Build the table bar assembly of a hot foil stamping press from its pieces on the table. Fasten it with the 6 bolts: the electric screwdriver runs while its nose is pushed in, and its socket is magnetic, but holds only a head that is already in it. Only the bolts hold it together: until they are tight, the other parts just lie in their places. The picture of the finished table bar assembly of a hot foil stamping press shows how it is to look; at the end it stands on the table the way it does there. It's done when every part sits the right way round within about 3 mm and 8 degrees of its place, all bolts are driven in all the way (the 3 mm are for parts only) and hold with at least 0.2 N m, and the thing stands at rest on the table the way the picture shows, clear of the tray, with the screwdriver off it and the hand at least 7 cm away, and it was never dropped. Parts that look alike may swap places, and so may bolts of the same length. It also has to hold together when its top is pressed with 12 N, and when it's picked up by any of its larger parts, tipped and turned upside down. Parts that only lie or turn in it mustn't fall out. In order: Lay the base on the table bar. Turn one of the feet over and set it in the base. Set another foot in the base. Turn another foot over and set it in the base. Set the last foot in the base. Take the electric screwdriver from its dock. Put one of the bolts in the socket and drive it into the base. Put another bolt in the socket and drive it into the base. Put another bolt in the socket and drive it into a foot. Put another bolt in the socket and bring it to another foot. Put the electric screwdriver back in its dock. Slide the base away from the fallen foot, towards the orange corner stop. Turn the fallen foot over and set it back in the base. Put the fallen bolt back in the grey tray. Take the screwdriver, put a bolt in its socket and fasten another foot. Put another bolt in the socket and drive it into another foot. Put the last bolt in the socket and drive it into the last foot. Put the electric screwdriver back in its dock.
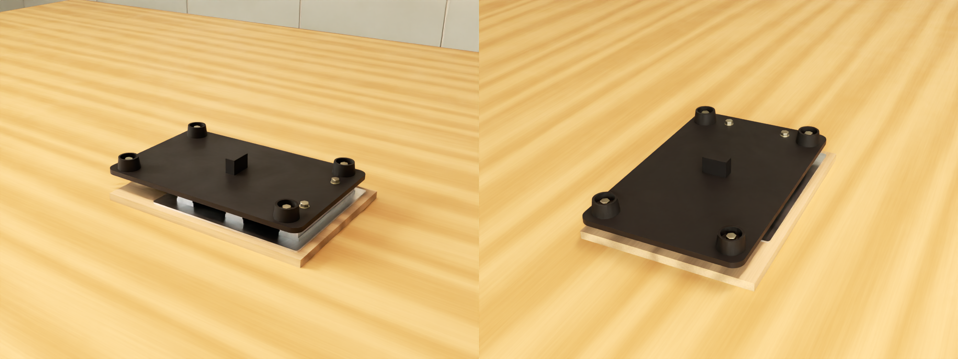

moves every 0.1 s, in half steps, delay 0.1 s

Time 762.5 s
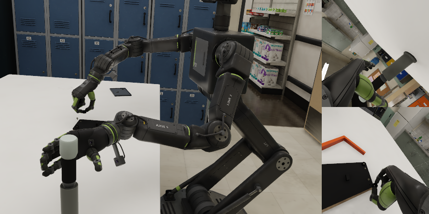C518 R429613558501600500426501433004t518533606i518560608m507545563r490543556l478542551e471553646 L458591410504504400599489504096t515513623i521395624m504394625r487393622l472395602e550595482

hold
hold
hold
hold
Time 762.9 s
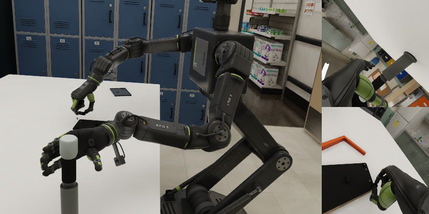C518 R429614557500600500426500433004t518533606i518560608m507545563r490543556l478542551e471554645 L458591410504504400599489504096t515513623i521395624m504394625r487393622l472395602e550595482

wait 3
R502500502
R500510498
R499518496
R497518496
R498514498
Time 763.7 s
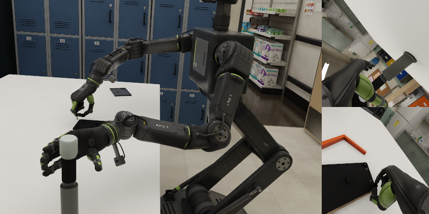C518 R428616556500600500426500433004t518533606i518560608m507545563r490543556l478542551e471555644 L458591410504504400599489504096t515513623i521395624m504394625r487393622l472395602e550595482

R498510500
R500506500
R500506502
R500506502
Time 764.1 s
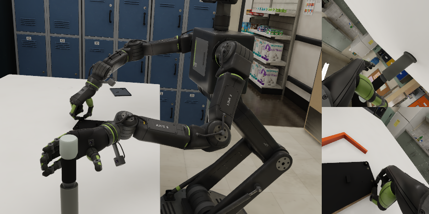C518 R428619555500600500426500433004t518533606i518560608m507545563r490543556l478542551e472557643 L458591410504504400599489504096t515513623i521395624m504394625r487393622l472395602e550595482

hold
hold
R502498502
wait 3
R505498503
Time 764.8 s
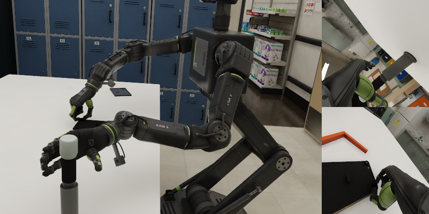C518 R427620555500600500426500433004t518533606i518560607m507545563r490543556l478542551e472558643 L458591410504504400599489504096t515513623i521395624m504394625r487393622l472395602e550595482

R505498505
hold
Rt500502499i500498499
Rt499500500i500499500
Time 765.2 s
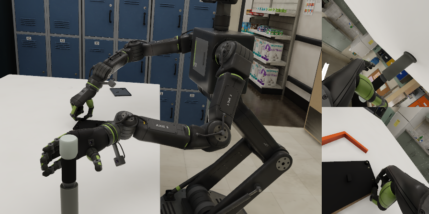C518 R428620556500600500426500433004t518533606i518560607m507545563r490543556l478542551e472558643 L458591410504504400599489504096t515513623i521395624m504394625r487393622l472395602e550595482

Rt500498500i500502500
Rt500496500i500504500
Ri500503500
Rm500499502r500499502l500499501
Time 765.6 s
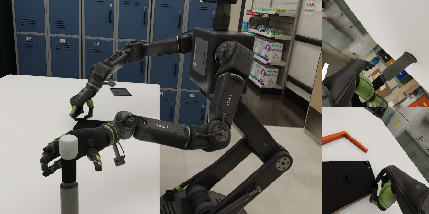C518 R428620556500600500426500433009t517530606i518563608m507545563r490543556l478542551e472558643 L458591410504504400599489504096t515513623i521395624m504394625r487393622l472395602e550595482

Rt500496500i499504500m500499506r500498503l501498503
Ri499504500m500498507r500498507l501498506
Rm500500506r500500504l500500504
Rm499500505r500500503l500499502
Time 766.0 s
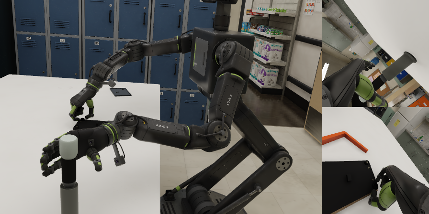C518 R428620556500600500426500433014t517526606i517567608m507543570r490541562l479540556e472558643 L458591410504504400599489504096t515513623i521395624m504394625r487393622l472395602e550595482

R502490502r500500502l500500502e500490498
R502478502m500500502
R500466502r500500502l500500502
R503460504
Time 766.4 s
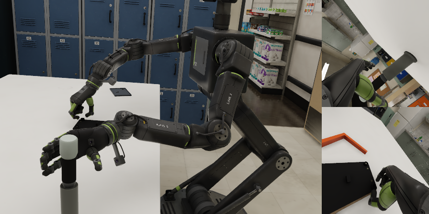C518 R428617556500600500426500433015t517526606i517568608m506543573r490541564l478540558e472556644 L458591410504504400599489504096t515513623i521395624m504394625r487393622l472395602e550595482

R502460502m500500501
R500468502r500499501l501500501
R503480504
R502490502r500499501
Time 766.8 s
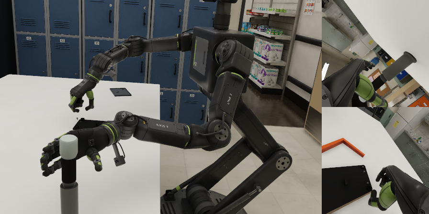C518 R428610556500600500426500433015t517526606i517568608m506543574r490541565l479539559e471552645 L458591410504504400599489504096t515513623i521395624m504394625r487393622l472395602e550595482

hold
hold
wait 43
R499498506500502500500t500501500
R491504520500510500500t500504499i501496498m500500499r500500499l500500499
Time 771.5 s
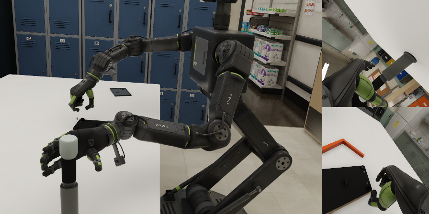C518 R428609556500600500426500433015t517526606i517568608m506543574r490540566l479539560e471552645 L458591410504504400599489504096t515513623i521395624m504394625r487393622l472395602e550595482

R480510533500518500500t501510497i502491496m500500497r500500497l500500497
R472512546500524500500t502516494i503485493e501502520
R467514555500530500500t501515494i502487494m500500497r500500497l500500497
R469514553500530502500t501513494i502489495m500500497r500500497
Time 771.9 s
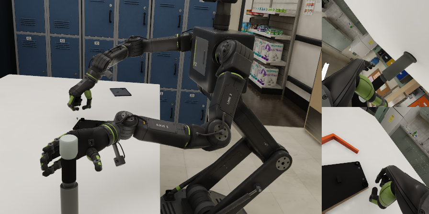C518 R424612562501600500418501442000t518536603i519558603m506543572r490540563l479539557e471552648 L458591410504504400599489504096t515513623i521395624m504394625r487393622l472395602e550595482

R474512546500528502500t501511495i501491497m500500497r500500497l501501498
R481510537500522500500t501511495i501489497m500500497r500500497l501501498
R486506526500516500500m500500497r500501497l500501498
R494502515500510500500t499493503i498506504m500500506r500500504l500499504
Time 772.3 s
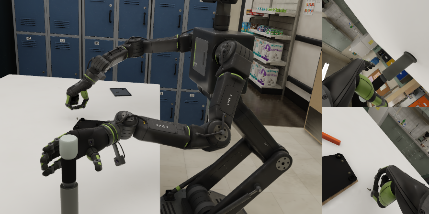C518 R418615572500600500408500460000t519543603i521553604m506543568r490540560l479540554e472554652 L458591410504504400599489504096t515513623i521395624m504394625r487393622l472395602e550595482

Rt499493503i498506503m500500506
R502498502m500501506
Ri499502501r500500502l500500502
Rr500500502l500500502
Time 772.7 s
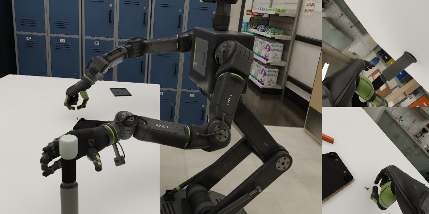C518 R417615574500600500407500464000t517536606i519558607m506543573r490540564l479539558e472555652 L458591410504504400599489504096t515513623i521395624m504394625r487393622l472395602e550595482

hold
hold
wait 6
R504510501
R506524499
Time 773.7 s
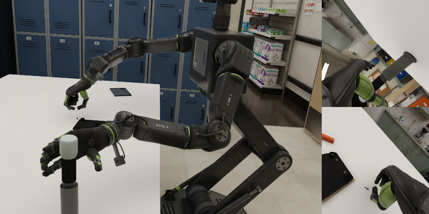C518 R417616573500600500407500464001t517535607i518559608m506544574r490540566l479539560e472555652 L458591410504504400599489504096t515513623i521395624m504394625r487393622l472395602e550595482

R508530497e503512492
R505528495
R506524497
R504520501
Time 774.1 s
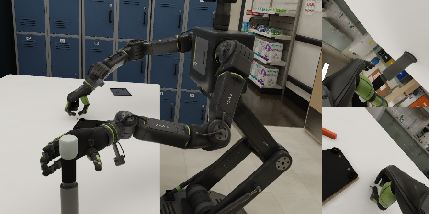C518 R418622572501600500407501464001t517535607i518559608m506544574r490540566l479539560e472557650 L458591410504504400599489504096t515513623i521395624m504394625r487393622l472395602e550595482

R502514502
R501514504
R501508504
hold
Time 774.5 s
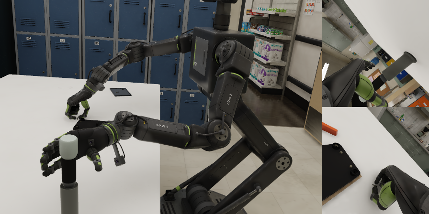C518 R418626573500600500407500464001t517535607i518559607m506544574r490540566l479539560e473560650 L458591410504504400599489504096t515513623i521395624m504394625r487393622l472395602e550595482

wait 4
R500500500
hold
R502500500i499501501
hold
R502500500500498500500
Rt501501499i500499500
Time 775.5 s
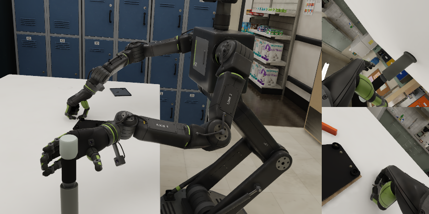C518 R418626572500600500407500464001t517535606i518558607m507544574r490540566l479539560e473560649 L458591410504504400599489504096t515513623i521395624m504394625r487393622l472395602e550595482

Rt501503498i501497499m500500498r500500498l500500498
Rm500500497r500500497
R502500502i500498499m500500497r500500497l500500497
Rt500501500i500499500m500500497r500500497
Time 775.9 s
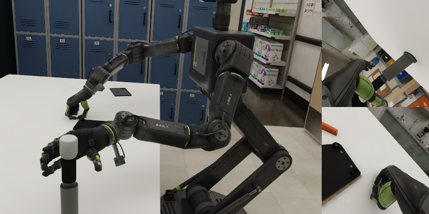C518 R418626572500600500407500463000t518538605i519556606m507544572r490540564l479539558e473560649 L458591410504504400599489504096t515513623i521395624m504394625r487393622l472395602e550595482

Rt500501500m500500497r500500497l501500498
Ri500499500m500500497r500500497l501501498
Rt500501500m500500497r500501498l500501498
Rt500501500i500499500m500500497l500501498
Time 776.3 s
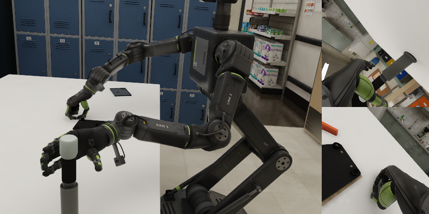C518 R418626572500600500407500463000t518539605i519555606m507544568r490540560l479540555e473560649 L458591410504504400599489504096t515513623i521395624m504394625r487393622l472395602e550595482

Ri500499500r500501499
R502500502t500501500l500501499
Ri500499500r499501499
Rt500501500
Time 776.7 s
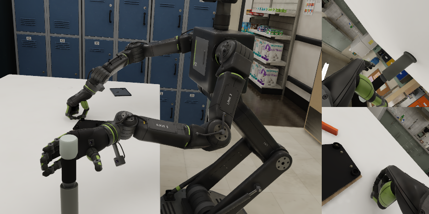C518 R418626572500600500407500463000t518540605i519555606m507544566r490541559l479541553e473560649 L458591410504504400599489504096t515513623i521395624m504394625r487393622l472395602e550595482

hold
Rt500501500
Ri500498500
hold
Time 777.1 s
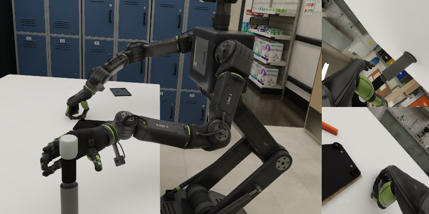C518 R418626572500600500407500463000t518540605i519555606m507544566r490542558l478541553e473560649 L458591410504504400599489504096t515513623i521395624m504394625r487393622l472395602e550595482

hold
Rt500502500
hold
hold
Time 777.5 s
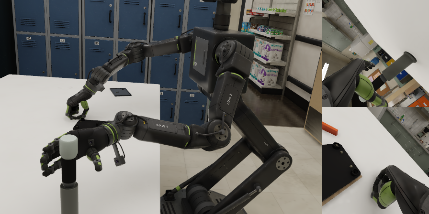C518 R418626572500600500407500463000t518540605i519554606m507544566r490542558l478541553e473560649 L458591410504504400599489504096t515513623i521395624m504394625r487393622l472395602e550595482

hold
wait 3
Ri501497499
R503496504t500502499l500500499
R503488504m500501499r500501499
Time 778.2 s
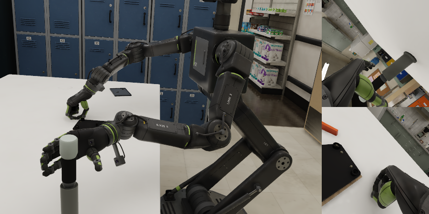C518 R418626572500600500407500463000t518541605i519554607m507544566r490542558l478541553e473560649 L458591410504504400599489504096t515513623i521395624m504394625r487393622l472395602e550595482

R502476502i500497499
R502466502
R502462502
R500464500
